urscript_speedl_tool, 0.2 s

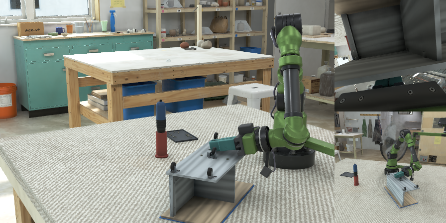R 126 398 1266, -89 22 39, -40 0 -92, 6. Camera 540, 0 23 97, 100 2 0

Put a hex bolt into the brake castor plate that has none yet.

speedl(in_tool([-0.040, -0.003, -0.010, 0.01, 0.03, 0.03]), a=5)
rq_move(255)
